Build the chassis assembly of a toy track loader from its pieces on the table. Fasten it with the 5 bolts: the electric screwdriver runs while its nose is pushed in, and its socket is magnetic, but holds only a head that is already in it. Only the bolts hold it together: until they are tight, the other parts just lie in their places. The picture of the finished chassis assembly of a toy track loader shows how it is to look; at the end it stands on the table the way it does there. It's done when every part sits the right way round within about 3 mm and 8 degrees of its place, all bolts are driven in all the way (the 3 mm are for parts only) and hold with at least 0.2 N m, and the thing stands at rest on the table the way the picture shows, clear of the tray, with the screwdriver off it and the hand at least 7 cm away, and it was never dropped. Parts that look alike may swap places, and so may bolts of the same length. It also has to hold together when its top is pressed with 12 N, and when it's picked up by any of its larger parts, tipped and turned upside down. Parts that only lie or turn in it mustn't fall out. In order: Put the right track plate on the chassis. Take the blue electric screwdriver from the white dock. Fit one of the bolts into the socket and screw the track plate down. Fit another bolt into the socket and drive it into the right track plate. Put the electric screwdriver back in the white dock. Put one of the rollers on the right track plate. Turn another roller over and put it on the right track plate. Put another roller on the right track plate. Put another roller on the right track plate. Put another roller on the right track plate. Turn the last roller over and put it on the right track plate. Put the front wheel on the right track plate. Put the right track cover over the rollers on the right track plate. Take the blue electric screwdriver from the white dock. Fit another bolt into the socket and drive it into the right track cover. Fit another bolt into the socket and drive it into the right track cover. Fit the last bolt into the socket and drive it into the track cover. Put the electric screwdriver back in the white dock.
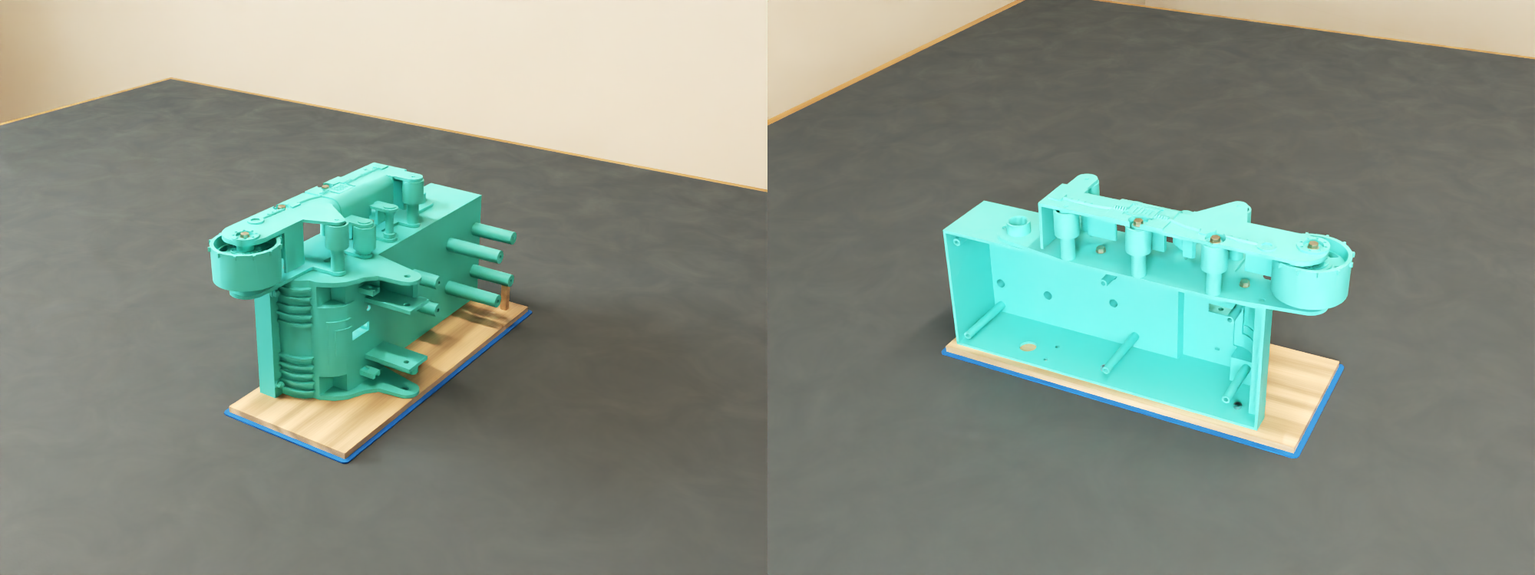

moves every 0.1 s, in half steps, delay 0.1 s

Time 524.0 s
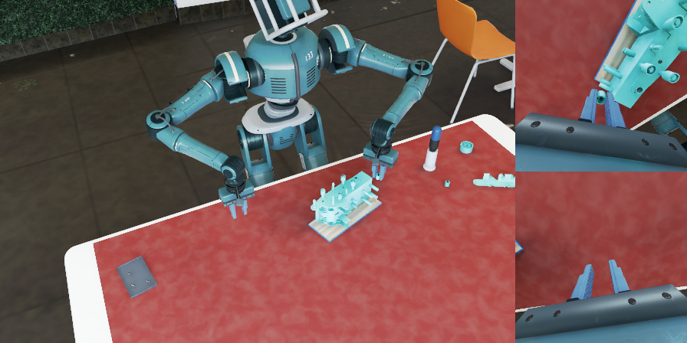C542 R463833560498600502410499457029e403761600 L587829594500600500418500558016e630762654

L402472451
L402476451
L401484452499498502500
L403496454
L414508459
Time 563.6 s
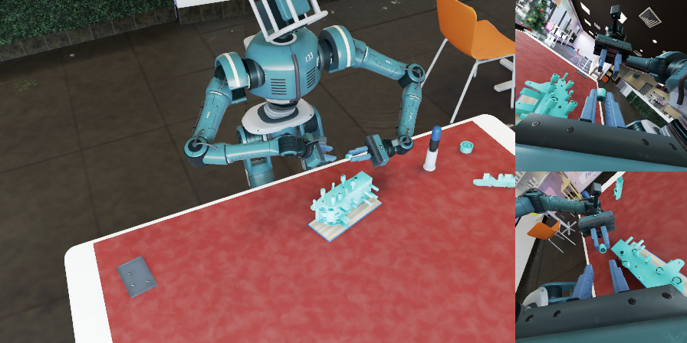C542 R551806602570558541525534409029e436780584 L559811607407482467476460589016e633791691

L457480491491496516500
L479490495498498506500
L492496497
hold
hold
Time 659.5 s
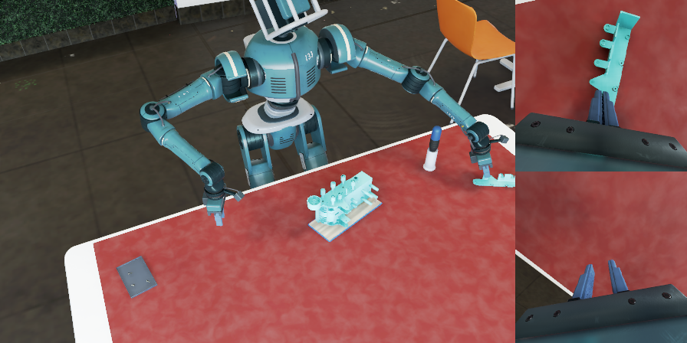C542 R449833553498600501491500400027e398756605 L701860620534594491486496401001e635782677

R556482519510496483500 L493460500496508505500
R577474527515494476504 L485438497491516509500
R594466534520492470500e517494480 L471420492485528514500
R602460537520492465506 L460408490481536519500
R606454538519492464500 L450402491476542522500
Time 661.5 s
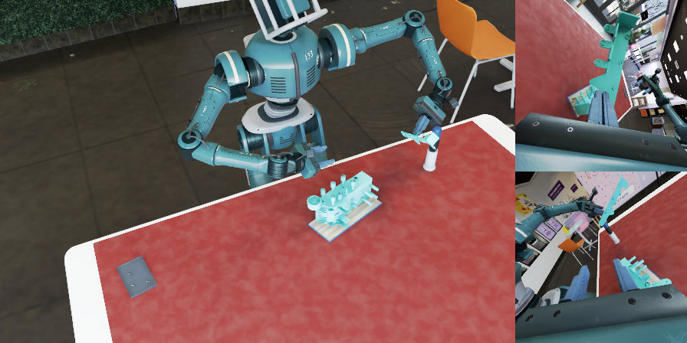C542 R548792588580527554543538418045e432773584 L620798615442531425433429523001e638748723

R590462536515500466500e572554500 L389508496444520506500
R580468533512500474500 L395516495444516506500
R566478531507502480500 L398524487445514507500
R548486525504502488500 L409526483451510506500e500590443
R528494516 L425526484459508505500
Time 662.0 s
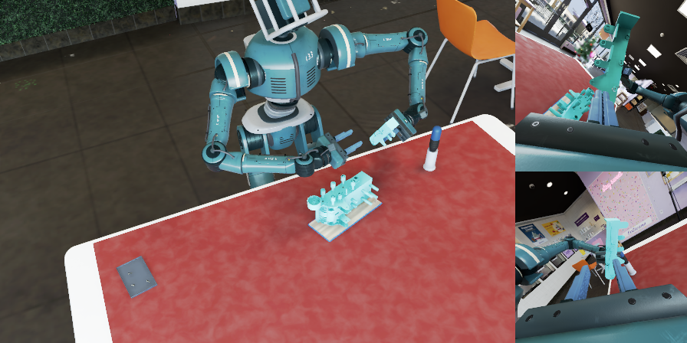C542 R572782598583498556553534422042e452787584 L589801612428487432445451567001e640770711

R514498508501500498500 L445518487472504502500
L465510490486502502500
R500500503 L481502491
hold
L498500499
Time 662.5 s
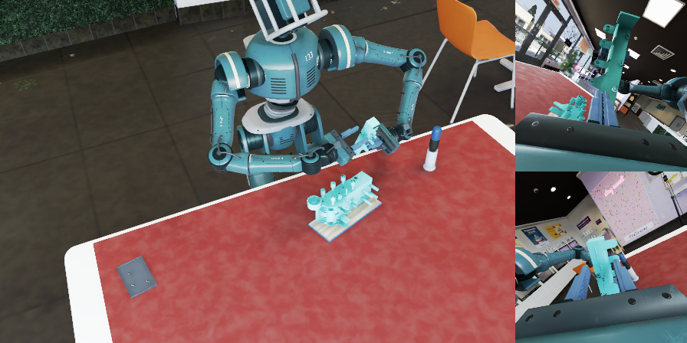C542 R575782600583496556554534423042e454787584 L578804610427474437448462577001e638779705

hold
hold
hold
hold
L500500500498500499500
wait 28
R503500502
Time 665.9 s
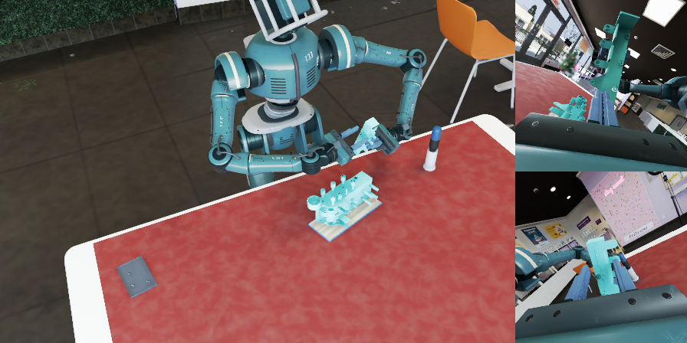C542 R575782600583496556554534423042e454787584 L578804609427474437448463577001e638779705

R506500505
R510498510
R513498512
R516498512
R514500508
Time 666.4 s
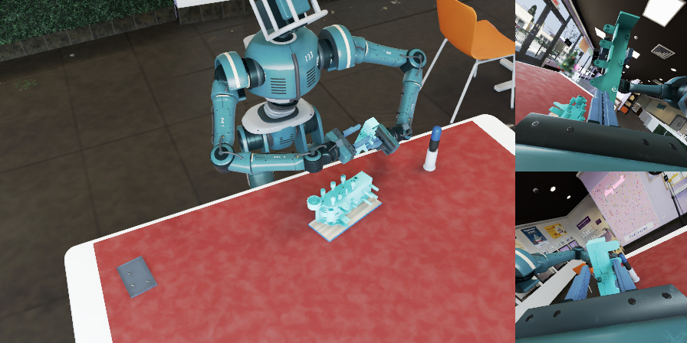C542 R578782602583496556554534423042e456788584 L578804609427474437448463577001e638779705

R510500507
R505500506
hold
hold
R500500500500500500460
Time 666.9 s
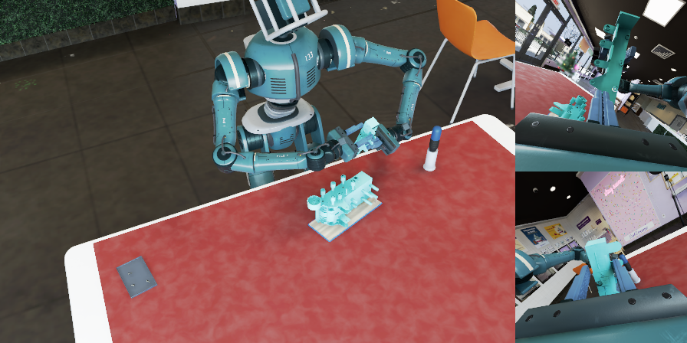C542 R579782603583496556554534423042e457788584 L578804609427474437448463577001e638779705

R500500500500500500460
R500500500500500500462
hold
hold
hold
hold
hold
hold
hold
hold
hold
hold
hold
hold
R500500500
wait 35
L500500500502500501514
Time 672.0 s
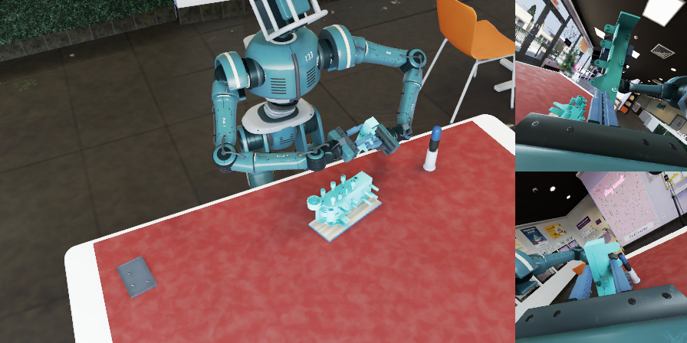C542 R579782603583496556553534423033e458788584 L578804609426474438448463577001e638779705

L500500500502500501513
hold
hold
R498500499 L502502501
R495502496496500502500 L505504504
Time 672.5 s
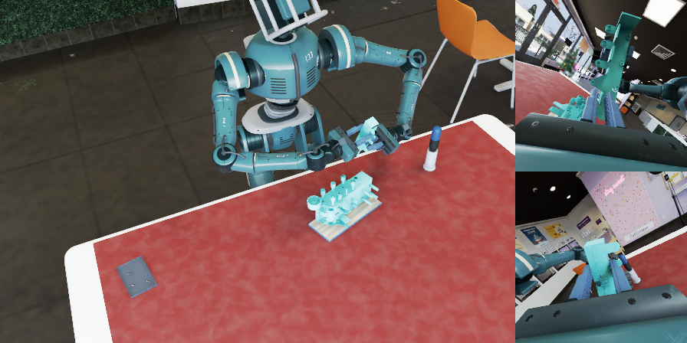C542 R579782603583496556554534423033e458788584 L578804609427474437448462577014e638779705

R489506495492500507500 L513506509502500497500
R483514490484500515500 L526508519507500490500
R478522486473498523500 L539512524514500481500
R472532484462496532500 L548514525525500469500
R470540483455494541500 L556514526535500459500
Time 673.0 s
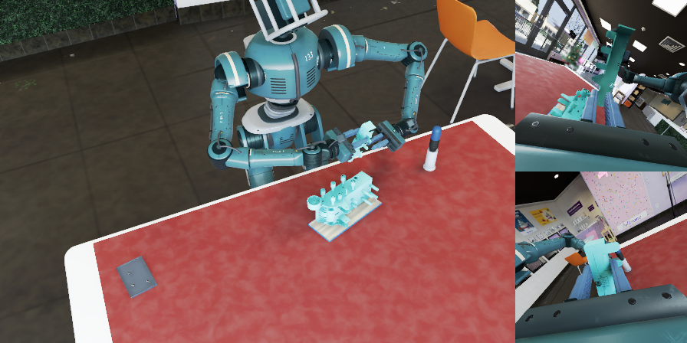C542 R575785601582515556550529418033e454780581 L584807613425486436444462574014e639773709

R470544483451494546500e505374476 L564512524541500451500
R473548486451492546500 L569510521544500450500
R472550487451490546500 L571506518545500449500
R472552484451488546500 L571506518545500449500
R472550484453486547500 L574504517545500446500
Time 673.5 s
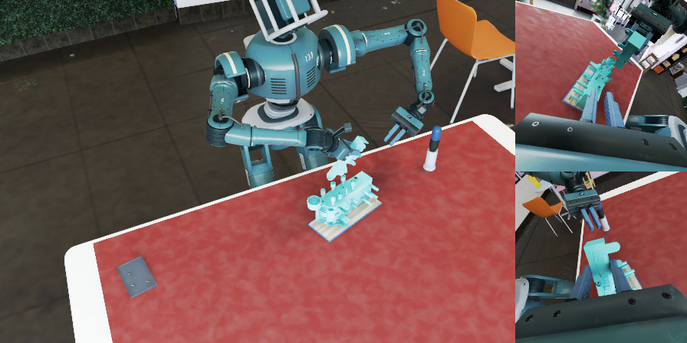C542 R566800596557571540549509413033e459746577 L603810620434549444426466558014e639754721

R473548486455486549500e571412518 L575502516545500446500
R474546488456484550500 L578500515546500447500
R472546487459484549500 L580498516546500447500
R472548487462484549500 L580496516546500447500
R477546488466486542500 L578492515545498446500
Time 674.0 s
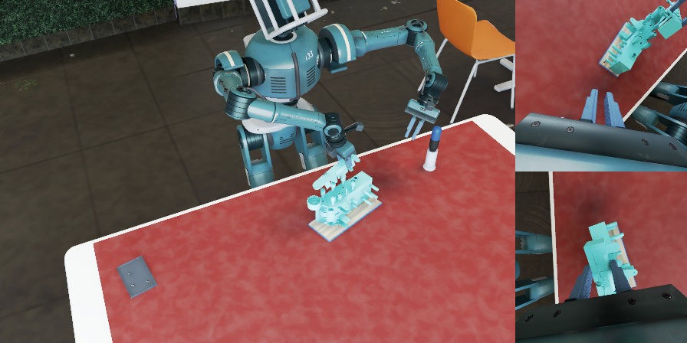C542 R560811593519597515558501419033e475731581 L622810624464588469414482548014e640754717

R484544491476488532500 L573490516541500451500
R492540494485492521500 L561490515535500459500
R497530498492496511500 L542494511527500470500
R497518500 L524496508517500483500
R499508502 L509498504508502493500
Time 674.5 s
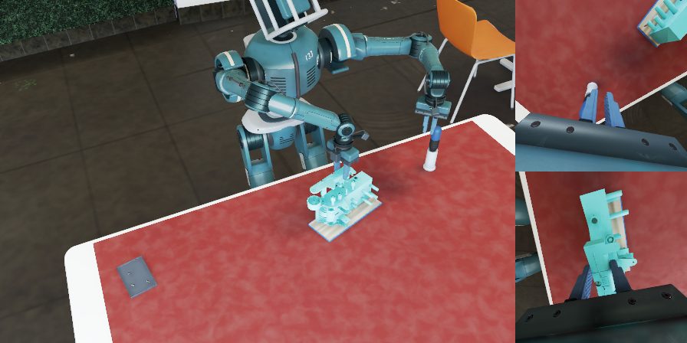C542 R557821591497600499564501423033e490729587 L639808628499600497410500544014e642761704

R500506503
L500502500
R500502500
R500500500
hold
hold
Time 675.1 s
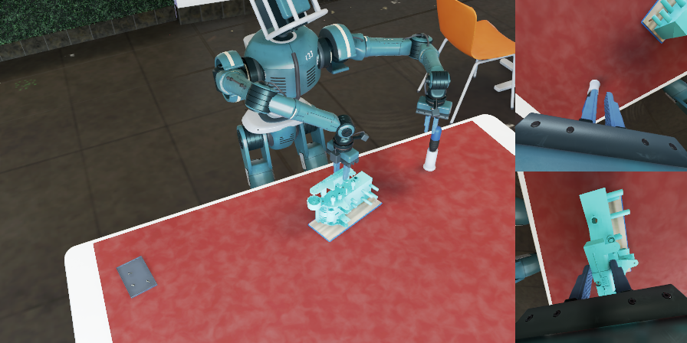C542 R557822591497600499564501423033e490730587 L640808628501600499411501545014e642761702

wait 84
R500502500
R502504501
R500508503
R500516503e511502505
R500526503
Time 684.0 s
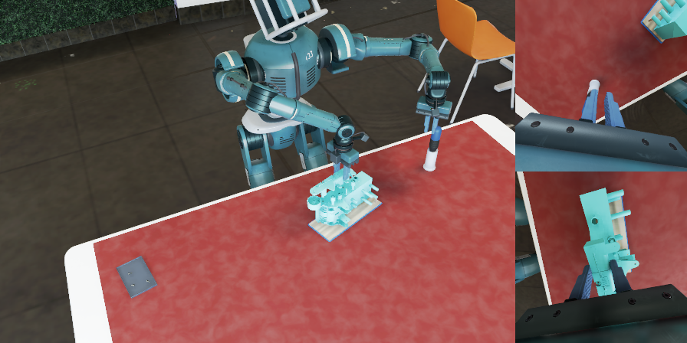C542 R557823591497600499564501423033e491731587 L640808628501600499411501545014e642761702

R500528500
R498526499
R498520499
R500514500
R501510498
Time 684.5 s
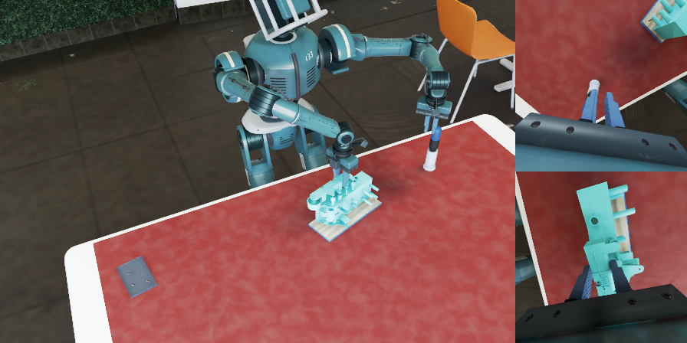C542 R557830591497600499564501423033e493733587 L640808628501600499411501545014e642762702

R501508498
R502506501
R500504503
R499504502
hold
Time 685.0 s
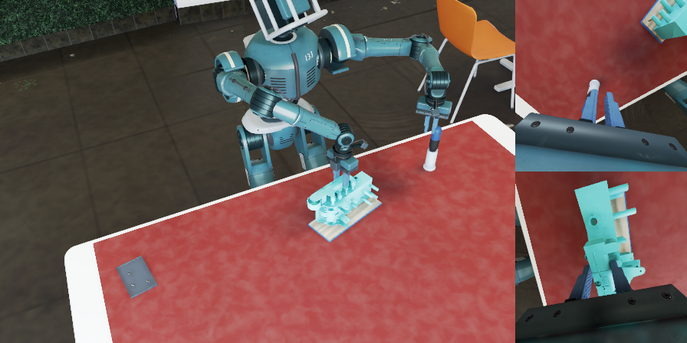C542 R557831591497600499564501423033e493735587 L640808628501600499411501545014e642762702

R500504500500500500500
hold
R500504500
hold
R499504502
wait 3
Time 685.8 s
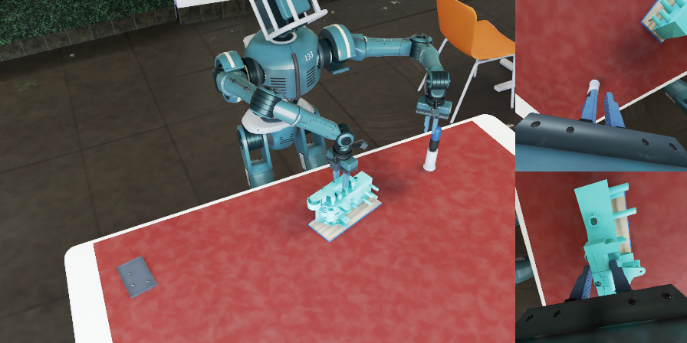C542 R557832591497600498564500423033e493735587 L640808628501600499411501545014e642762702

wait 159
R499504502500500500514
R499504502500500500511
hold
hold
R500498500
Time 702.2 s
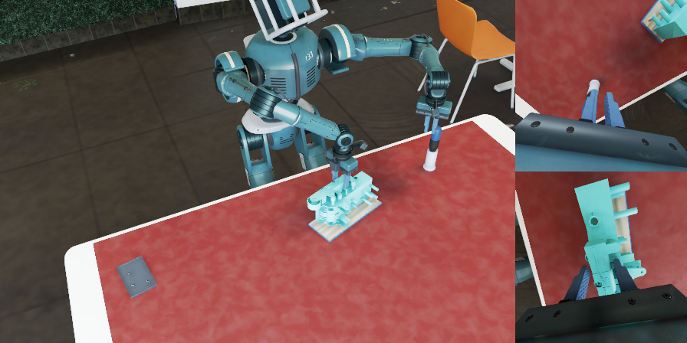C542 R557833592497600498564500423044e493735587 L640808628501600499411501545014e642762702

R500490500
R500478500
R501466498
R500460497
R500464497
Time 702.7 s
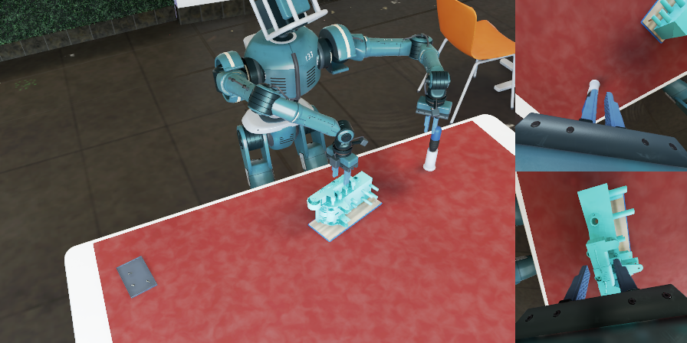C542 R557826591498600498564500423044e492731587 L640808628501600499411501545014e642762702

R500476500
hold
hold
R501500498
hold
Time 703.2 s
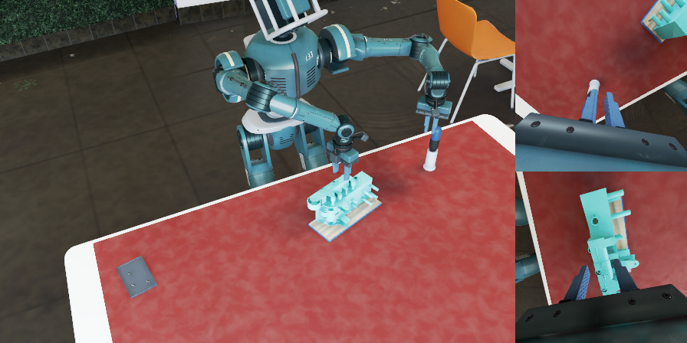C542 R557823591497600498564500423044e491730587 L640808628501600499411501545014e642762702

R500500500
hold
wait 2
B500497500
B500492500
B500486500
